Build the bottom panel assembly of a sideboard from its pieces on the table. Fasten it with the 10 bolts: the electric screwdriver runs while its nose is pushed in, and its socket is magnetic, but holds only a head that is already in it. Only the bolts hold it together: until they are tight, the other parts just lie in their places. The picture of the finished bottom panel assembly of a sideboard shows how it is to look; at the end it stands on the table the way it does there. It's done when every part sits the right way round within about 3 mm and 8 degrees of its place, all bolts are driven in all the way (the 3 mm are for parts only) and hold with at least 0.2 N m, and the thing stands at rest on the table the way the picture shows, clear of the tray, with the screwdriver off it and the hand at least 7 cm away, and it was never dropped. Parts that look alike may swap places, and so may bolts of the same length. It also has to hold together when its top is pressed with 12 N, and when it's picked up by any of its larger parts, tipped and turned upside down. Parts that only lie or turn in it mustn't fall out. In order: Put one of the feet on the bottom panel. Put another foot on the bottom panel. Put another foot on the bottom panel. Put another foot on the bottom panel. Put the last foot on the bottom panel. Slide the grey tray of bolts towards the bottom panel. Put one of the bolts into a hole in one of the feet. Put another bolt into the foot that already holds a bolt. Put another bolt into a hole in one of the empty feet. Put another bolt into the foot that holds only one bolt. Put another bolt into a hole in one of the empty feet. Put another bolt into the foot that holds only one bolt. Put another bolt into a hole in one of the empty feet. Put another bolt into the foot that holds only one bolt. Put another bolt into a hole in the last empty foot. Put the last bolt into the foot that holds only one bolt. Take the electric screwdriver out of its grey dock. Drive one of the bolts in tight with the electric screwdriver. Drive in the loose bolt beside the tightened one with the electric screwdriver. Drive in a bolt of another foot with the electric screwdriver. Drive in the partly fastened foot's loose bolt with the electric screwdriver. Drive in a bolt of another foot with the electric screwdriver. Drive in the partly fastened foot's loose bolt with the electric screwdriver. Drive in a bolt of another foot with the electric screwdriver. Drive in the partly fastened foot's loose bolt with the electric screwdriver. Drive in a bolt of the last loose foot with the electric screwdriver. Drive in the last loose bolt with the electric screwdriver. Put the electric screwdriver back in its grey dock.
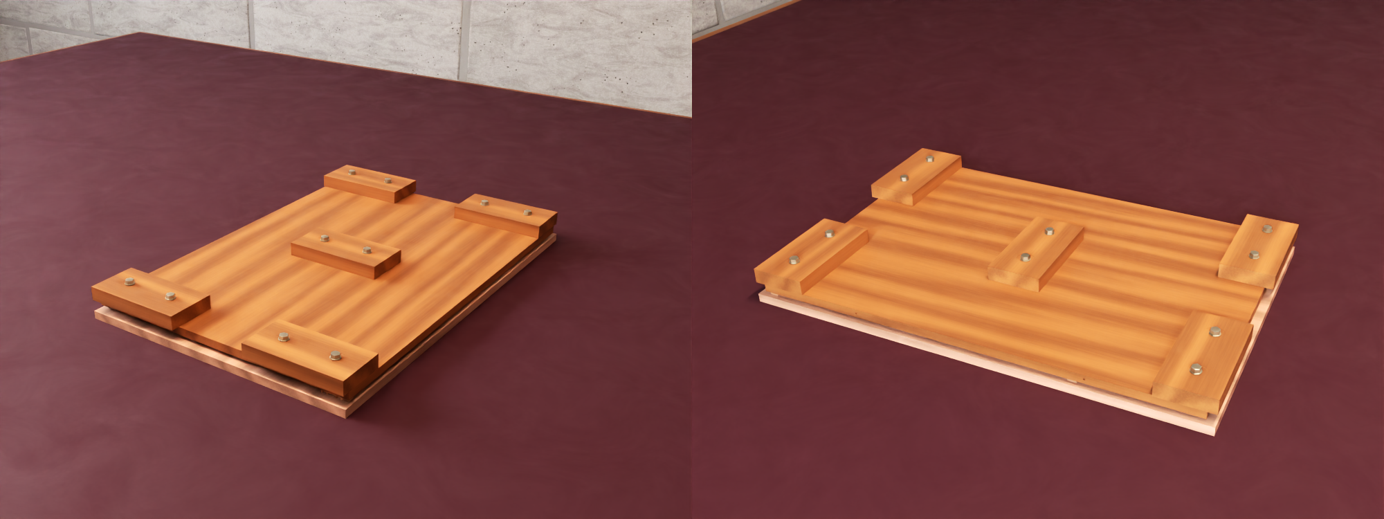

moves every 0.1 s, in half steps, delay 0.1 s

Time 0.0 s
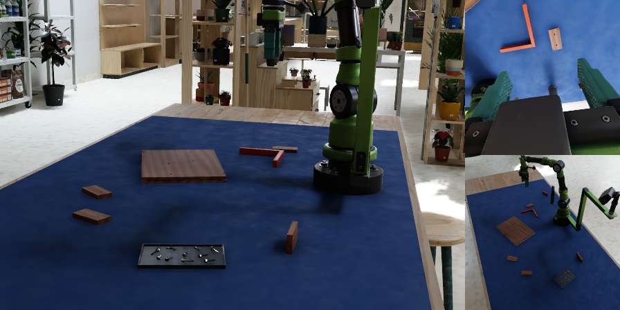C514 R530539713500600500522500598094e567481644

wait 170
R501506502500506500500
R505516504500516500500
R509532506500530500500
R511548509500546500500
R514558512500556500500
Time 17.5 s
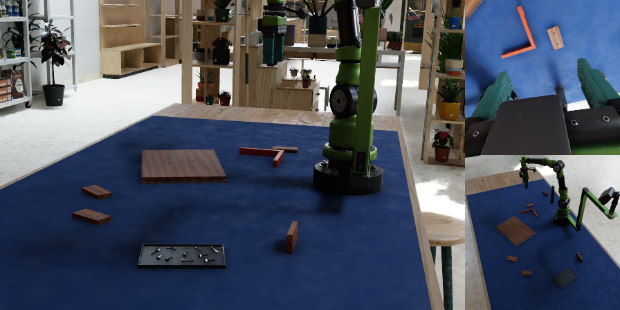C514 R532546714500600500543500590094e566481645

R515562511500560500500
R515564511500560500500
R517568513500560500500
R518572512500560500500
R517574510500562500500
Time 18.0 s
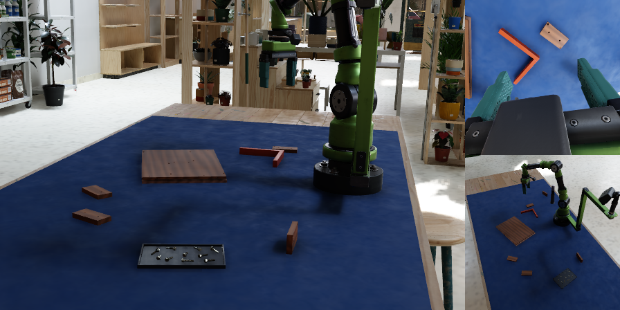C514 R536563717500600500582500557094e565483648

R517576510501562502500
R518580512502560499500
R517584513502558499500
R514584512500558500500
R511572509500544500500
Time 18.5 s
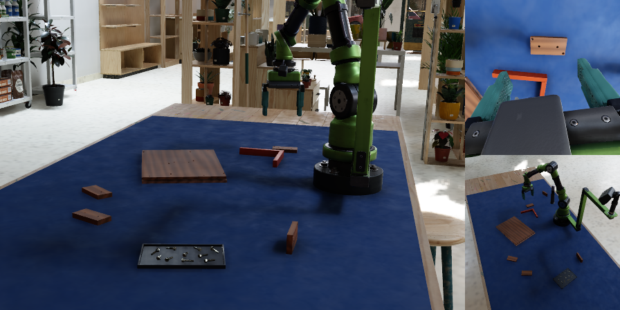C514 R541588721500600500600500496094e559487659

R508554504501524502500
R504532502
R501512502500502500500
hold
R500500500
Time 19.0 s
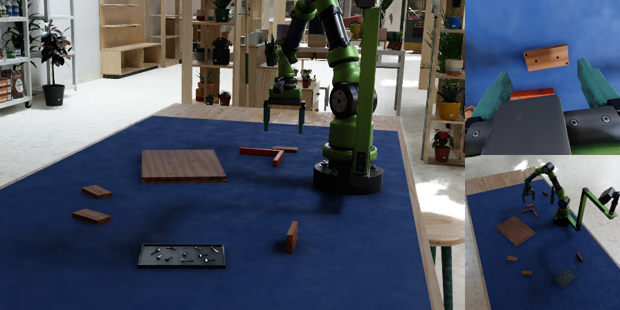C514 R542596722500600500599500485094e557490663

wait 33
R500500500497500500500
R502500499493500500500
R502500499485500503500
R502502496476500505500
R501502494470500507500
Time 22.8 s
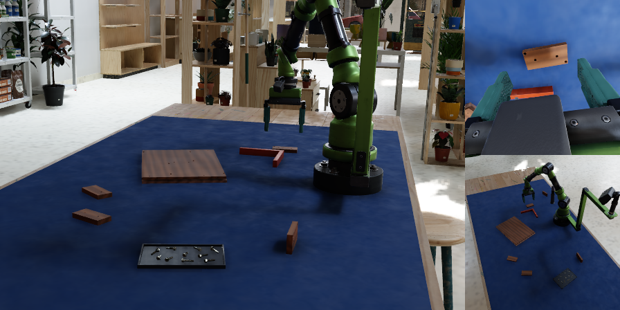C514 R542596722499600491599500485094e557492667

R501502494467500506500
R502502496467500506500
R502504496467500506500
R499506496467500506500
R501508494466500504500
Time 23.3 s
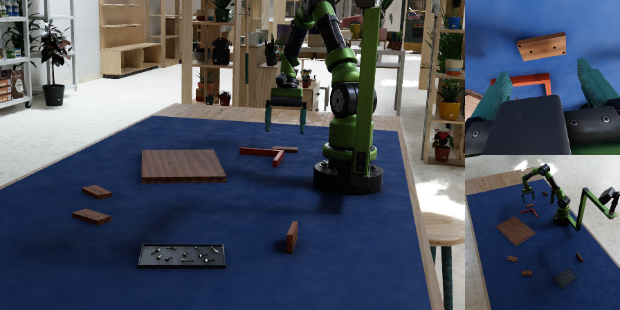C514 R543597720494592461599500485094e557502680

R502510496466500504500
R500510497467500506500
R502510496466500507500
R502512496466500507500
R500516497469500505500
